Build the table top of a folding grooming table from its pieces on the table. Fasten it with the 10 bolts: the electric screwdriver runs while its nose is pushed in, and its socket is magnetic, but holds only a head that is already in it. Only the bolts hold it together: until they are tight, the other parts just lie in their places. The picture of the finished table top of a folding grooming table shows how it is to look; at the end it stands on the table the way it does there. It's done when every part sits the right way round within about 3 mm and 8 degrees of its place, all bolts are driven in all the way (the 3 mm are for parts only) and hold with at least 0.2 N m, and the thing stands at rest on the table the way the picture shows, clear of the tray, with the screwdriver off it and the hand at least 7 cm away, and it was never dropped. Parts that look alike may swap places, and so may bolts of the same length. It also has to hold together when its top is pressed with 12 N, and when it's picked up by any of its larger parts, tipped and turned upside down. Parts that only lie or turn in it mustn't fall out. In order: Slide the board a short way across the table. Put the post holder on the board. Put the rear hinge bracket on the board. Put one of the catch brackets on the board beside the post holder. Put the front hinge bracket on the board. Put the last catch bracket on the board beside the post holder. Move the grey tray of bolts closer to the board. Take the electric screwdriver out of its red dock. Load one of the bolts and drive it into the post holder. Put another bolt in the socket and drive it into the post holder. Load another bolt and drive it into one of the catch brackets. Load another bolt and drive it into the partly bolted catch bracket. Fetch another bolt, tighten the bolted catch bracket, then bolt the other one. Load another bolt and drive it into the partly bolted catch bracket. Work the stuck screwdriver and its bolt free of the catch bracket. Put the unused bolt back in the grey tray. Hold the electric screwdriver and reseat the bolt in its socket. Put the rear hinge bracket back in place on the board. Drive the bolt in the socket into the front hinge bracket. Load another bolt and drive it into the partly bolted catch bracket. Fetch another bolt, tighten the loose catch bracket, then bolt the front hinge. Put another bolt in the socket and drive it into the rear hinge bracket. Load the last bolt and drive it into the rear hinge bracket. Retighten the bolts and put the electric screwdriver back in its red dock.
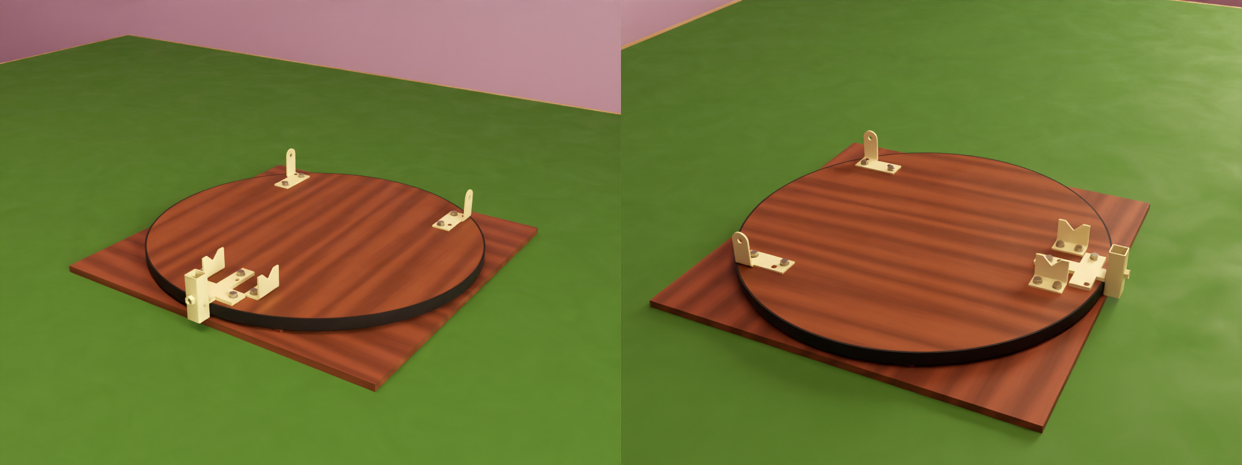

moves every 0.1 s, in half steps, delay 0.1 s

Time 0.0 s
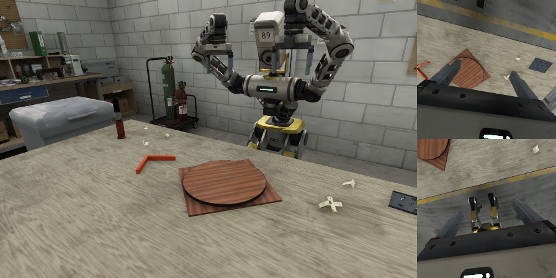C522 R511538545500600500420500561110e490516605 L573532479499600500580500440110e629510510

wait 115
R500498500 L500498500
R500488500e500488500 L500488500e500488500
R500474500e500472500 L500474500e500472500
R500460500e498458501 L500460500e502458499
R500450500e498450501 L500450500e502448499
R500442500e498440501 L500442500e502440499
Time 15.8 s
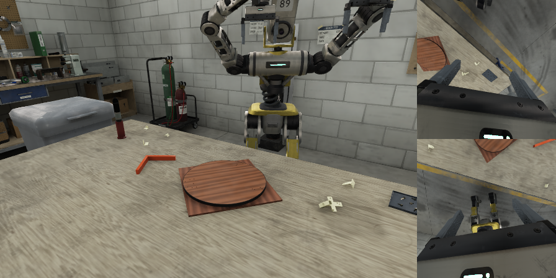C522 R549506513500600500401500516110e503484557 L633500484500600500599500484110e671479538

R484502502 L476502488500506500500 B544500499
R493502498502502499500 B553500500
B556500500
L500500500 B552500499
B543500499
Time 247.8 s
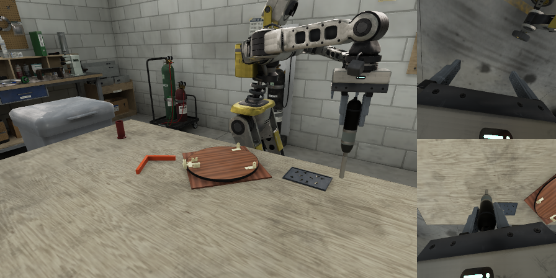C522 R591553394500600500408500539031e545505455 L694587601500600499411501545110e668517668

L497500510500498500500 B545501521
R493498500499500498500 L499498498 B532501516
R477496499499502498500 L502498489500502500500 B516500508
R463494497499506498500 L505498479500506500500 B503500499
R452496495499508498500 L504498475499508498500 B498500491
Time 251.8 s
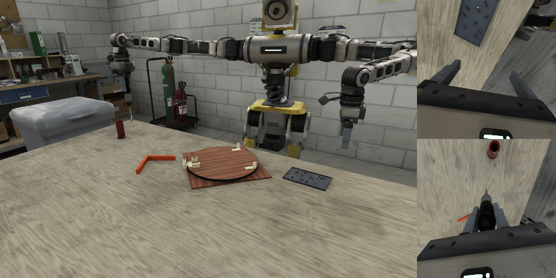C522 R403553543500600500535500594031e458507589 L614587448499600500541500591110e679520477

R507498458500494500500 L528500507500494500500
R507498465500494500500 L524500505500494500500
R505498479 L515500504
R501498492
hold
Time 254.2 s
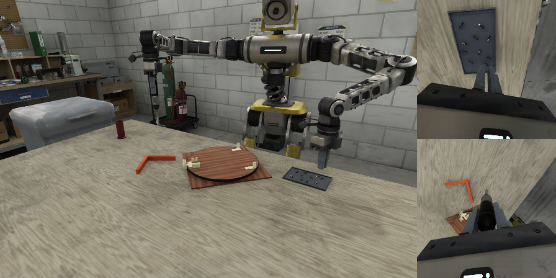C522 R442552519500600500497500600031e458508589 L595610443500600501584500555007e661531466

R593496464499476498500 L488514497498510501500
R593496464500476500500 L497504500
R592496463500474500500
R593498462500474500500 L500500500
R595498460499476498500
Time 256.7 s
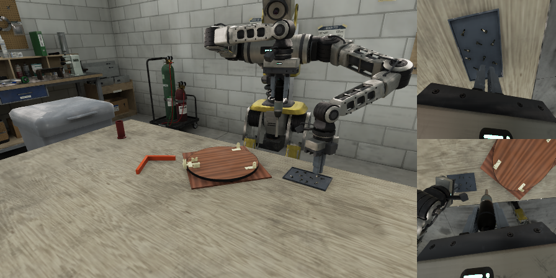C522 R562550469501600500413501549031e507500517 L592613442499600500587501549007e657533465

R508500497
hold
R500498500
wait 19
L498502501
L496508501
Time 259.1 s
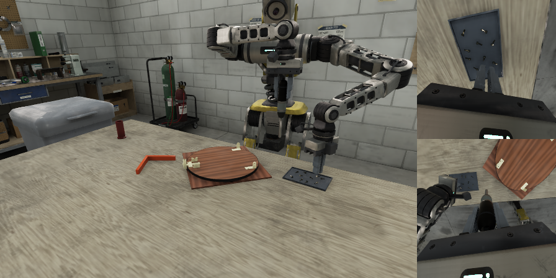C522 R564551468501600500413501550031e510500516 L592613442499600500587501549007e657533465

L491514501500502500500
L488520501
L488522501500502500500
L492522499500502500500
L494518499
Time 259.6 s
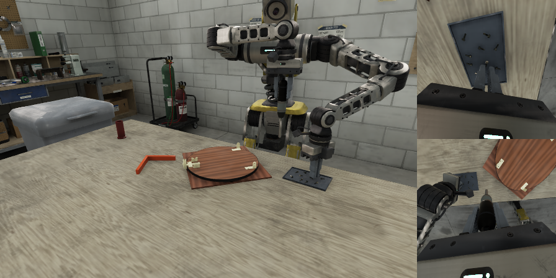C522 R564551468501600500413501550031e510500516 L590618443499600500588501547007e654535464

L499514498
L500508500
L500506500
hold
hold
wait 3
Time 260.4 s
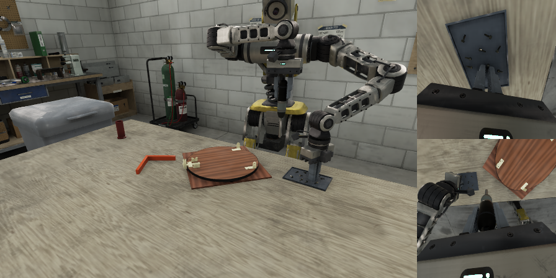C522 R564551468501600500413501550031e510500516 L589620442499600500588501547007e652537464

hold
hold
L501504502
hold
hold
L501502502500500500493
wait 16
L500500500
L498496501
L500488500
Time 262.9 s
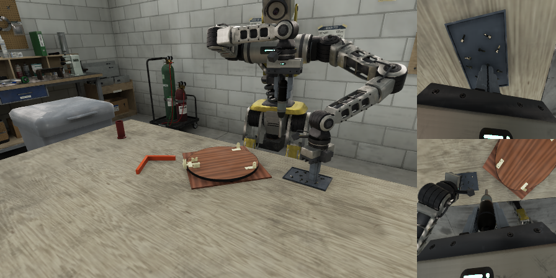C522 R564551468501600500413501550031e510500516 L589620442499600500588501547002e653537464

L500476500
L497468502501498504500
L495466506504492512500
L489470515509484523500e534482510
L480474524513478535500
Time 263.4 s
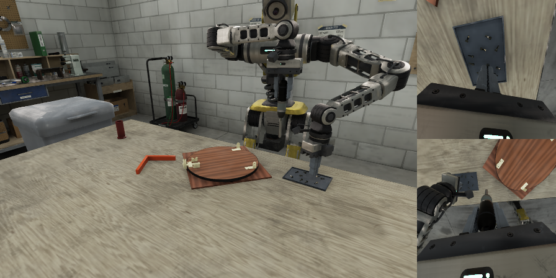C522 R564551468501600500413501550031e510500516 L589614443495600501587504549002e656534465

L474478529515472544500
L474482532518470549500
L475484533523470552500
L475482533528472552500
L475482533529472550500
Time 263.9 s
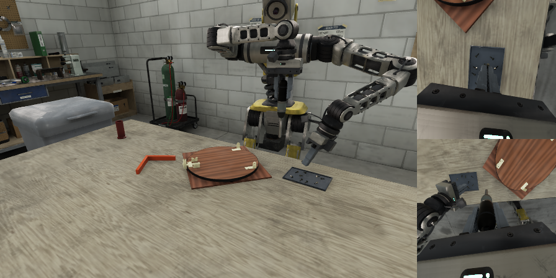C522 R564551468501600500413501550031e510500516 L583608451456589510566525571002e669533471

L475480533531474549500
L478480534534476547500
L478478534537480547500
L478476534540482548500
L476476532540484548500
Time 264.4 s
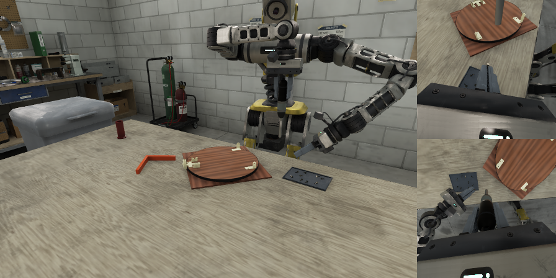C522 R564551468501600500413501550031e510500516 L576603460420557518536522591002e677537479

L474476529537486545500
L472478526533490538500
L467482522523494528500
L461488518515498517500
L464492512508498507500
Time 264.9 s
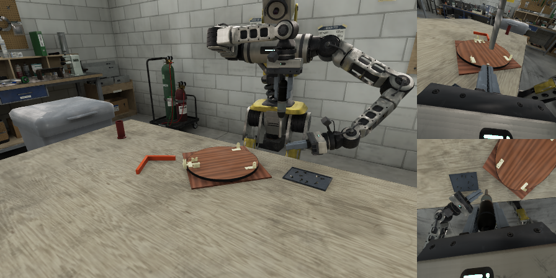C522 R564551468501600500413501550031e510500516 L569597467404519520521503598002e676550486

L471496508
L484498505500500500500
L494500502
hold
L500500500
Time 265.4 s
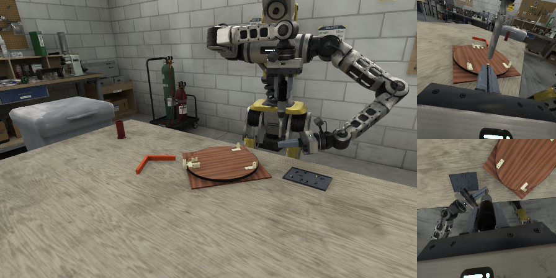C522 R564551468501600500413501550031e510500516 L563596469403515520520500598002e673553486

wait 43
R498502501
R497508502
R497514502
R497516502
R498516501 L500498500
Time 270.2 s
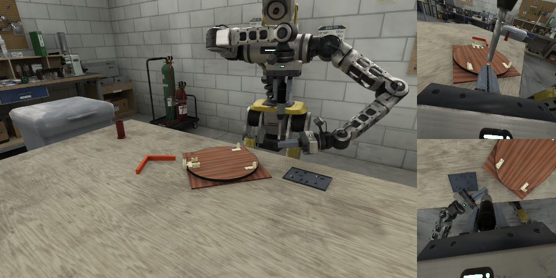C522 R563553469501600500413501550031e509501516 L563596469403515520520500598002e673553486

R497514500
R498512501
R498514501
R498514501
R498512501
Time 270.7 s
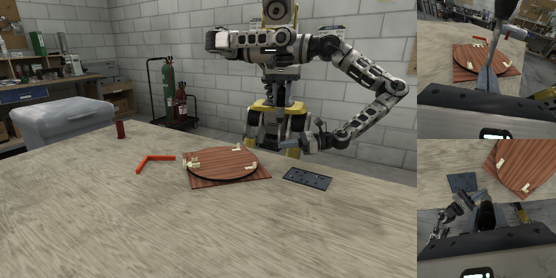C522 R563556469501600499413501550031e508503516 L563597469403516520520500598001e673553486

R498510501
R498508501
R498504501
R501500502 L500496500
R501498502
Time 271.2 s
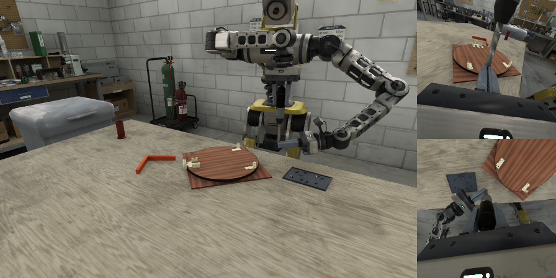C522 R563556469501600500413501549031e508503516 L563597469403516520520500598002e673553486

hold
hold
R501502502
hold
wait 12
L500498500500500503514
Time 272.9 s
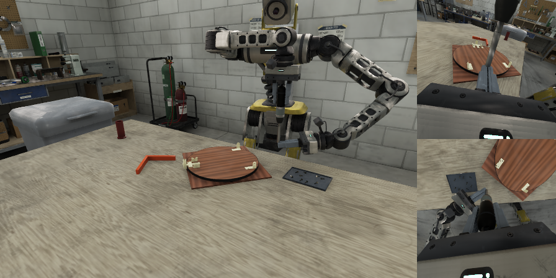C522 R563556469501600499413501549031e508503516 L563597469403515520520500598001e673553486

L500498500500500503506
L500502500500500500494
hold
hold
R500494500 L503502500
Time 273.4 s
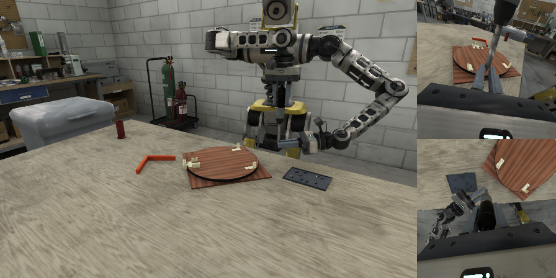C522 R563557469501600499413501550031e508503516 L563596469403514520520500598011e673554486

R497490500 L507502500
R486486501501500502500 L518502497
R470486502499500506500 L530504493500500497500
R446496504499500508500 L536506488502498489500
R424506508498500511500 L535510484503498478500
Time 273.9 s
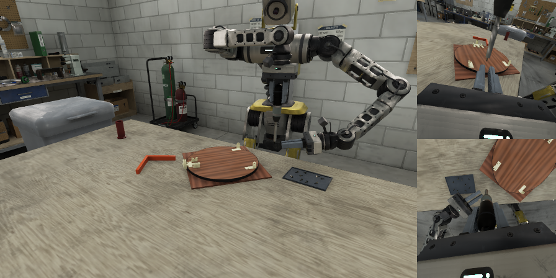C522 R559555469499600499413499549031e506502517 L567597468403516520520500598008e675552487

R407518508498500511500 L529516482505498462500
R401526507497500512500 L520522480506496451500
R404528508498500511500 L515524479508492447500
R411522508498500511500 L512524479507490448500
R416518507498500511500 L513522478507488448500e475444456
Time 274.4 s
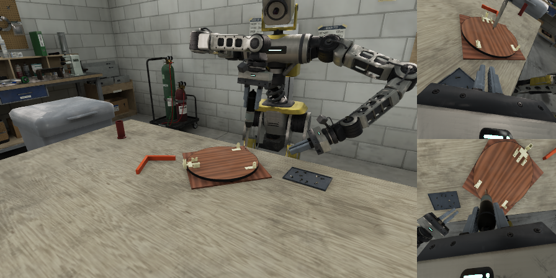C522 R534561472488599497414491549031e492502524 L573602463415551517513488598008e677539480

R419518507499500513500 L515522477504486448500
R416520507499500513500 L515522477503486446500
R409522507497500512500 L518524477503484443500
R405522505497500512500 L521524475501480440500
R412522505497500512500 L520524473497478438500
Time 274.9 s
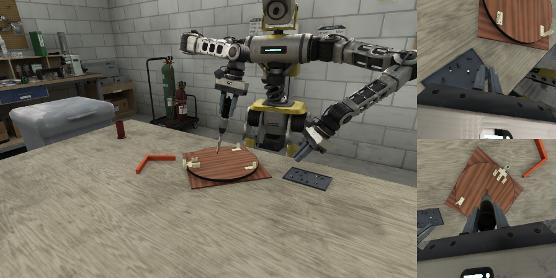C522 R511566473477597495415483550031e481504532 L578608457447584511493483598008e669527470

R427518501498502511500 L520522473495478439500
R447512502499502508500 L520518473494480445500
R467504502499500506500 L516514478495482452500
R485500503 L512510486494486465500
L509506491496492478500
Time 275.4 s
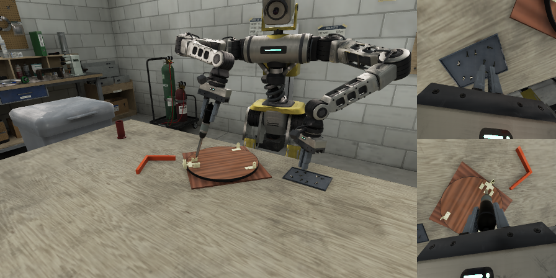C522 R495570474470595494417477550031e475505538 L582613450493600501470497595008e651525461

hold
hold
L500500500500500500500
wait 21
R500502500 L500506503500498500500
R498508501 L500514503500494500500
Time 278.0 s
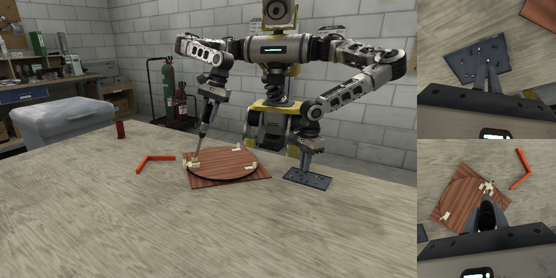C522 R495570474470595494417477550031e475505538 L583613450500600500468500595008e647525460

R500516503 L500522503499494498500
R499522506 L498526501499494498500
R499524506 L498526501
R498520504 L502520499500498500503
R498512501 L502510499500498500503
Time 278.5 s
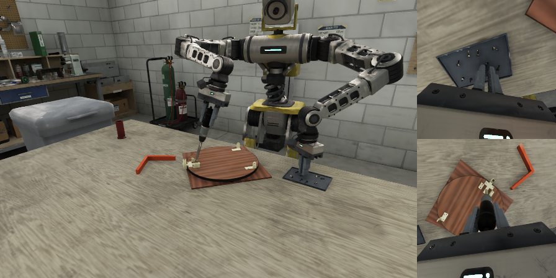C522 R495575475470595494417477550031e475508539 L583619450500600500463500593008e645528460

R500508500 L500504500500500500489
R500506500
R501506502 L500502500
hold
hold
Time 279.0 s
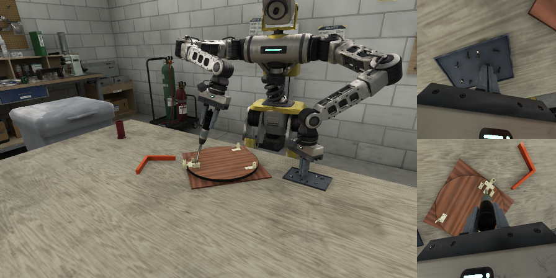C522 R495577475469595493417477550031e475509538 L583620450500600500463500593001e644529460

R500506500
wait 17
R500504500 L500498500
R500502500 L498492501
R501500502 L499482498
R501498502 L499474498501500502500
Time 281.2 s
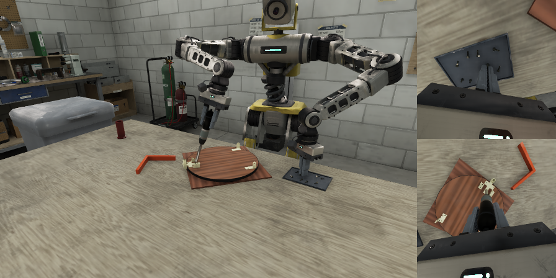C522 R495577475469595494417476550031e475509538 L583619450500600500463500593002e645529460

R504498502 L497468502501502509500
R505496504 L495466506503508518500
R507496502 L491470514504514529500
R503498500 L487476519505516541500
L483482525505520551500
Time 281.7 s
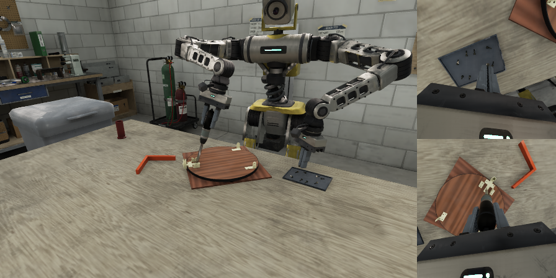C522 R496577476470595494417477550031e475509538 L581611452484599503470493595002e652525461

R499500498502500496500 L480486524504522556500
R490498497502500489500 L480484524502520558500
R479496495503500483500 L480482524501518556500
R471494494503500478500 L483482525497518554500
R468494494506500474500 L487482522496516552500
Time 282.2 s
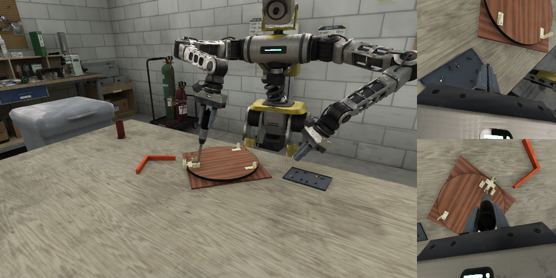C522 R493577475479598495415484550031e473509540 L576606459440579512495481598002e669528470

R468494494505500476500 L489480518495514551500
R470494497503500478500 L489480518495514551500
R475496496503500483500 L487478519493512555500
R482498496503500488500 L487474522491510559500
R490500497 L484474522490508554500
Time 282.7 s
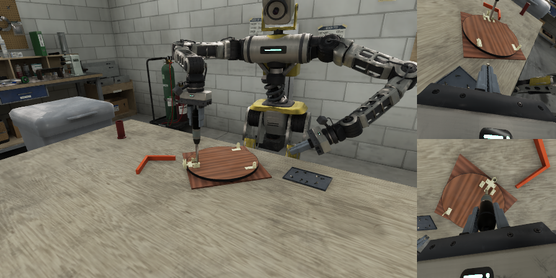C522 R485576474499600499413499550031e470512544 L573601464412544518514489598002e677538480

L478478521491506546500
R498498501500500500500 L469482518495504534500
L462488515497502520500
R500498500 L465494513497502510500
L474498509
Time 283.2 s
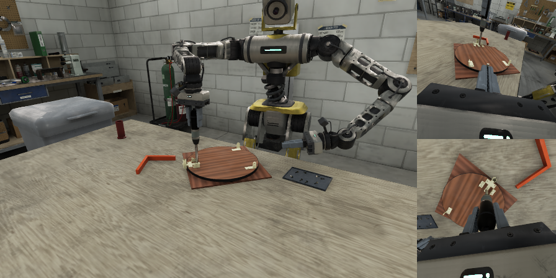C522 R484576473500600500413501549031e470513544 L566596468403515520520500598002e675551486

L485498503
hold
hold
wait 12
R500500500
R500504500
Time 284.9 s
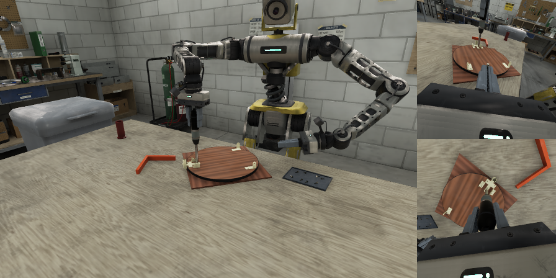C522 R484576473500600500413500550031e471513544 L563596469403515520520500598002e673553486

R501506502
R501506502
R498510501
R498512501
R500510500
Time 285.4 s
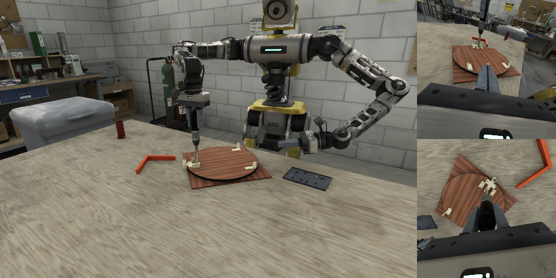C522 R485577473500600499413501550031e470513544 L563596469403515520520500598002e673553486

R500510500
hold
hold
hold
hold
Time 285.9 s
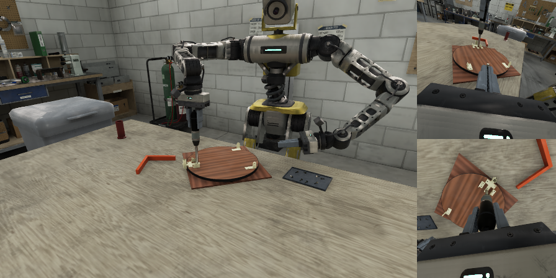C522 R485577473500600500413500550031e471513544 L563596469403515520520500598002e673553486

R500510500
hold
R501508502
hold
R498510501
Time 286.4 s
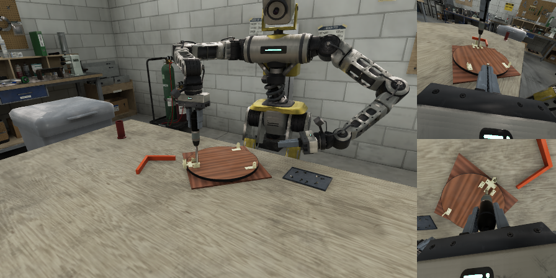C522 R485577473500600500413500550031e471513544 L563596469403515520520500598002e673553486

hold
hold
R498510501
hold
R500510500
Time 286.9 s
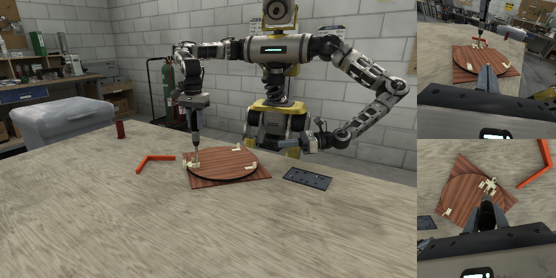C522 R485578473500600500413500549031e471514544 L563596469403515520520500598002e673553486

R500510500
R500512500
hold
hold
hold
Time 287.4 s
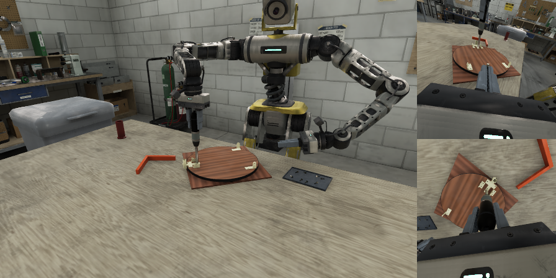C522 R485578473500600500413500550031e471514543 L563596469403515520520500598002e673553486

hold
hold
R500512500
R498512501
hold
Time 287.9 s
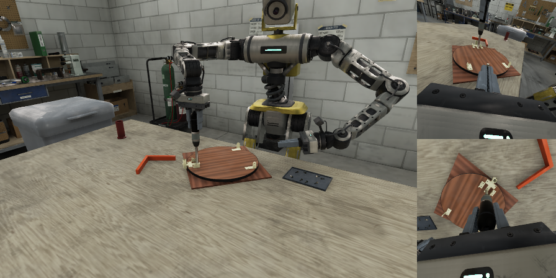C522 R485578473500600500413500550031e471514543 L563596469403515520520500598002e673553486

hold
hold
hold
hold
hold
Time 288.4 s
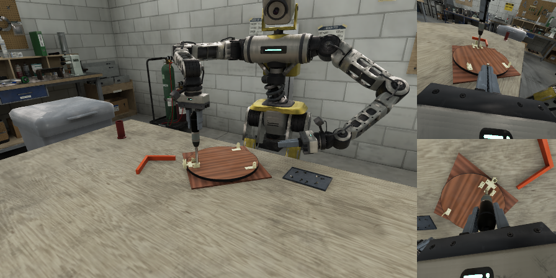C522 R484578473500600500413500549031e471514543 L563596469403515520520500598002e673553486

hold
hold
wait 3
R501508502
R501506502
R500502500
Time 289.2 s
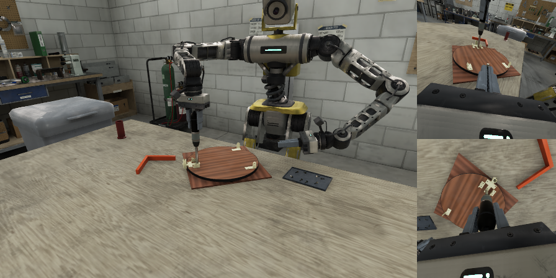C522 R485578473500600500413500549031e471514544 L563596469403515520520500598002e673553486

R500502500
R500502500
R500502500
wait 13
R500502500
R500498500
R501490502
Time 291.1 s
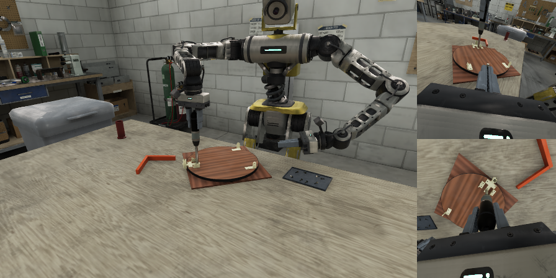C522 R485578473500600500413500550031e471514543 L563596469403515520520500598002e673553486

R501476502
R508458501
R524450500e505470496
R542456497
R561462495
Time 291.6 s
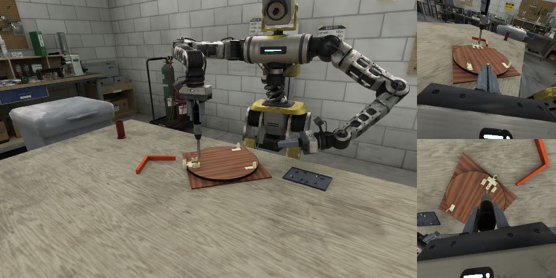C522 R488570473500600500413500550031e471510544 L563596469403515520520500598002e673553486

R576468496
R585472498
R590472494
R591472493
R591472493
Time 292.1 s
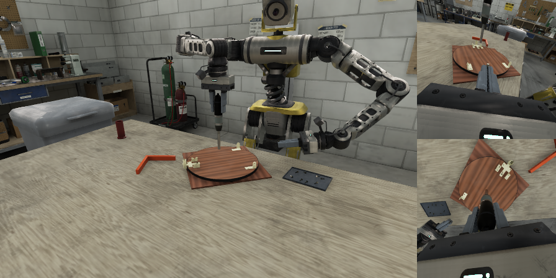C522 R509562472500600500413500550031e476505537 L563596469403515520520500598002e673553485

R591474493
R592474494
R592476494
R591476496
R590476494
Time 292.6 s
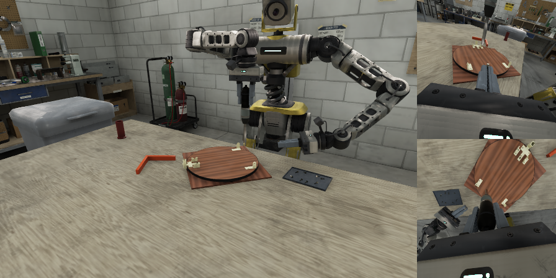C522 R534555470500600500413500550031e488501528 L563596469403515520520500598002e673553485

R590476494e558480468
R586478496
R579484497
R569492497
R558496498
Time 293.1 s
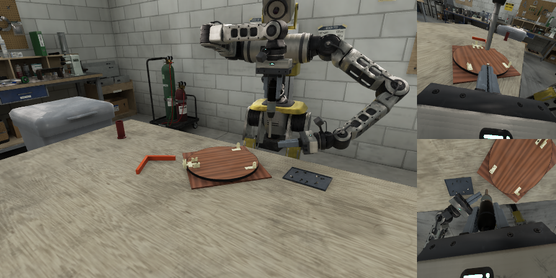C522 R557550469500600500413500550031e503497519 L563596469403515520520500598002e673552486

R539500499
R522500499
R509500499
hold
hold
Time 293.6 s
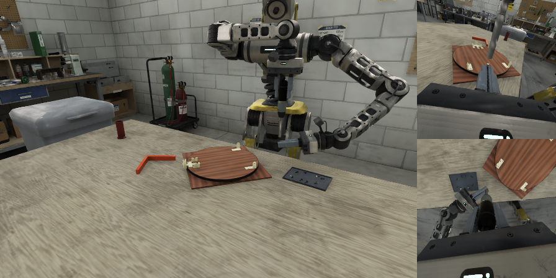C522 R564551468500600500413500550031e510497517 L563596469403515520520500598002e673552486

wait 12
R500500503
R498506501
R497512502
R498514504
R498514504
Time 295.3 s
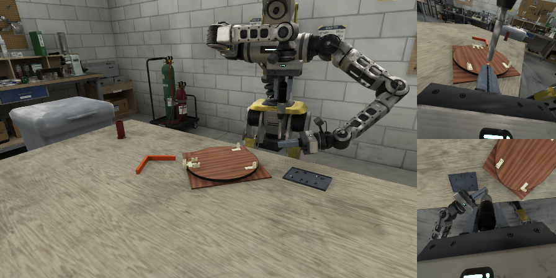C522 R564553469500600500413500550031e510498517 L563596469403515520520500598002e673552486

R500514503
R498514501
R500512500
R499512498
R499512498
